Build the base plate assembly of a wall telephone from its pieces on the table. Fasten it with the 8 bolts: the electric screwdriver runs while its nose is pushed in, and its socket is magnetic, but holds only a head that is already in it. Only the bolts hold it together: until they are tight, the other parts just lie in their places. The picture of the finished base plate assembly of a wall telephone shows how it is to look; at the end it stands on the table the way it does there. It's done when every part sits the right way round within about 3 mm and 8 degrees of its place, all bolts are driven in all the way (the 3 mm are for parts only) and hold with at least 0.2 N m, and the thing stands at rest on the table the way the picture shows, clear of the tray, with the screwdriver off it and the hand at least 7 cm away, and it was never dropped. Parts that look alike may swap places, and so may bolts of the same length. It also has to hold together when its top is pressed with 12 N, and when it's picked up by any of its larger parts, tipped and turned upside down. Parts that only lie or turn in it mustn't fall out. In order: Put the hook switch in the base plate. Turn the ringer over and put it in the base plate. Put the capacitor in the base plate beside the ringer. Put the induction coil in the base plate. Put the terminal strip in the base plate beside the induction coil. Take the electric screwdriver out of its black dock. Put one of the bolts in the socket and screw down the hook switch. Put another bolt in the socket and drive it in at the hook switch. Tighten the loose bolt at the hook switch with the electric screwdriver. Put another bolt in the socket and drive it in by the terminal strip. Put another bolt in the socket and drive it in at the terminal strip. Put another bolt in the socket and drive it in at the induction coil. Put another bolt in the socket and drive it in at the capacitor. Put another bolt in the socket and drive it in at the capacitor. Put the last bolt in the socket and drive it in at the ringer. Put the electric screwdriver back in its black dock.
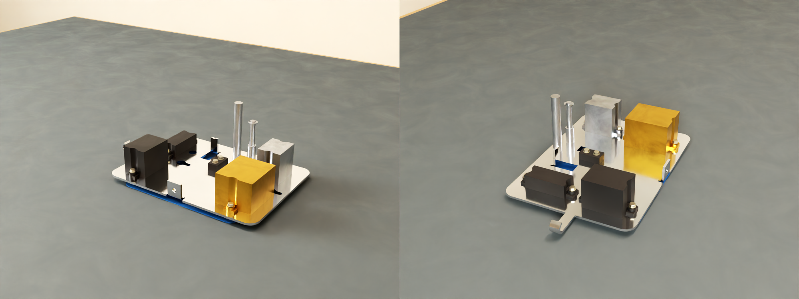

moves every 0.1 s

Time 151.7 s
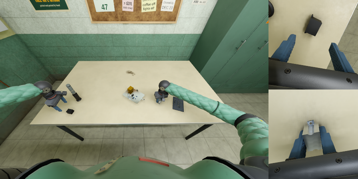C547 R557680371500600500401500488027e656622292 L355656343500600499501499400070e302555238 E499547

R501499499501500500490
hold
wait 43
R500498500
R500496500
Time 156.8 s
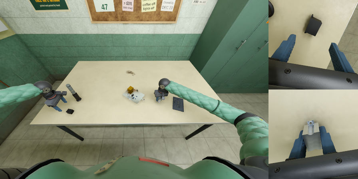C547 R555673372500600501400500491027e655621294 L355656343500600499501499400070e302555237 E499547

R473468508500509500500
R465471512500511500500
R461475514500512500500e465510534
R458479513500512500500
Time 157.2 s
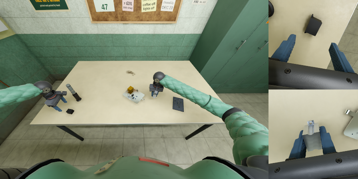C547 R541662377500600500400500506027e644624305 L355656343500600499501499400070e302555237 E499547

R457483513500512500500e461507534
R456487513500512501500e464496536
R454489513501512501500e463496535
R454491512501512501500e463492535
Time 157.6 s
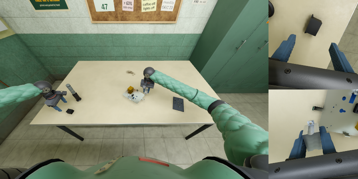C547 R522656383500600500403500524027e630624319 L356656343500600499501499400070e302555237 E499547

R453493512500512500500e461491535
R453494514500512500500
R452496513500512500500
R452497512501513501500e452503523
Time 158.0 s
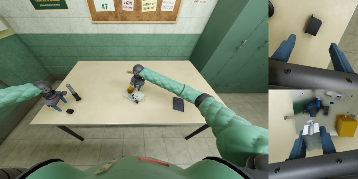C547 R505655388501600499408501539027e613623331 L356655343500600499501499400070e302555237 E499547

R453499511501512501500e458490527
R454503512501511500500e457490524
R462509511500510500500
R472517507500508501500
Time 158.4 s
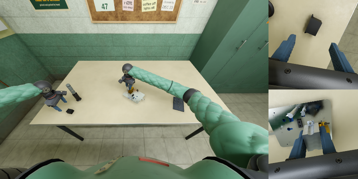C548 R483657394501600499417501556027e596621339 L356655343500600499501499400070e303555237 E499547

R486522504500505501500
R495524501
R500524499e493508497
R501523499501500500500
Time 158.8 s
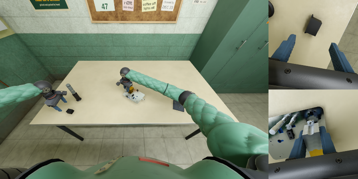C548 R479668395500600499419501559027e592626338 L356655343500600499501499400070e303555237 E499547

R500516499
R500510499
hold
R501500499
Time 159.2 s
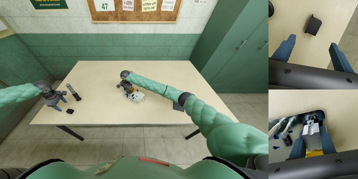C548 R479673395500600500419500559027e592627337 L356655343500600499501499400070e303555237 E499547

R501498499
hold
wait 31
R501498499
R501499499
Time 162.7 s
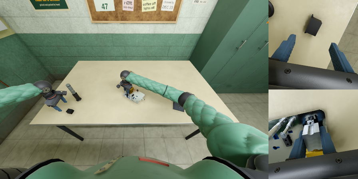C548 R479673395500600500419500559027e592627337 L356655343500600499501499400070e303555237 E499547

R501501499
R501502499
R501502499
R501502499
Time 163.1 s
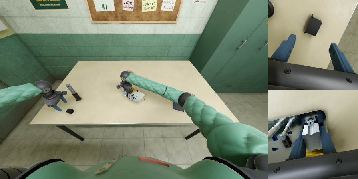C548 R479675395500600500419500559027e592628336 L356655343500600499501499400070e303555237 E499547

R500501498
R500500498
R500500499
R500501499
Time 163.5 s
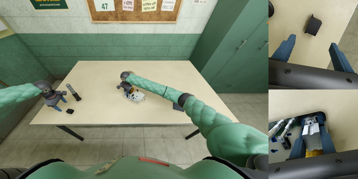C548 R479676395500600500419500559027e591629336 L356655343500600499501499400070e303555237 E499547

R500501499
R501501499
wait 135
R500499499
R500499499500500501515
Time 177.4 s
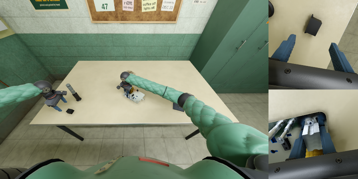C547 R479677395501600500419501559027e591629336 L356655343500600499501499400070e303555237 E499547

R500499499500500501510
hold
hold
R501497499 L501499499501498500490
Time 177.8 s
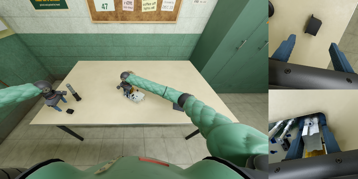C548 R478677395500600500419500559037e591629336 L356655343500600499502499400070e303555237 E499547

R501494499 L501500498502495499500
R502489499 L501502498503488499500
R503483499e498492506 L501505498505479498500
R504477498 L502508499508472497500
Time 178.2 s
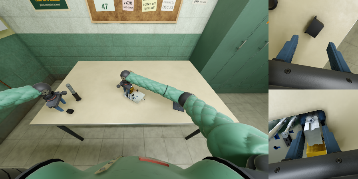C548 R479673395500600500419500559037e592627337 L356657343501600504519504402060e303555234 E499547

R505473498 L502510498509468495500
R511475497500498500500 L502511497509466493500
R524481495500495500500 L503511497509465492500
R538489492500493500533 L504511497509464491500e500505491
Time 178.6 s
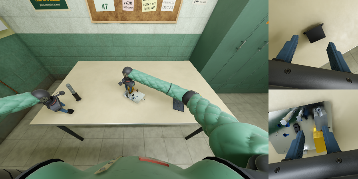C547 R486663393500600500417500555037e598624337 L357663342505598520569511429060e303555228 E499547

R547497491500491500500e538492490 L504510497509465490500
R552500492500490500500 L503510497508467489500e500503493
R556497493500489500500 L502509498508469488500
R555497491499489500500e543489482 L501509498506475489500
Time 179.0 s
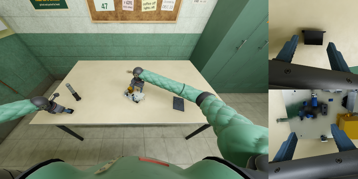C547 R507662390500600500409500542070e617620331 L357667342508594534595504469060e302556223 E499547

R553494491499490500500 L501503498504483493500
R553496491500490500500 L501502499502491496500
R555497490500489499500
R553495492500489500500 L501498499501499500500
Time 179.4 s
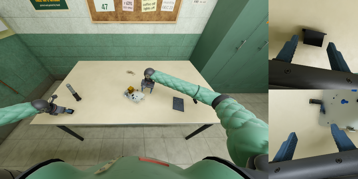C547 R529661387500600500404500528070e635615321 L357669342508592537598499480060e302556223 E499547

R554496493500489500500e538482478
R553498493500490500500
R554498493500489500500
R554497492499489500500
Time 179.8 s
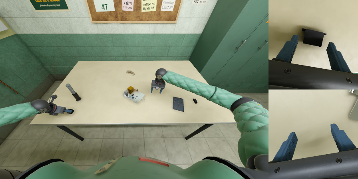C547 R551660384500600501401500512070e652607310 L356669342508592538598499481060e302556222 E499547

R555496490499489500500
R555496490500490499500e531478472
R554496492500490500500
R555496493500489500500
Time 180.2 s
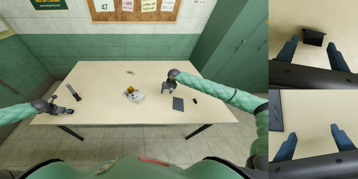C547 R574660381500600500400500497070e666598297 L356669342508592538598500481060e302556223 E499547

R554496492500489500500
R554496491500489500500
R555497491500490500500
R555499491500490500500
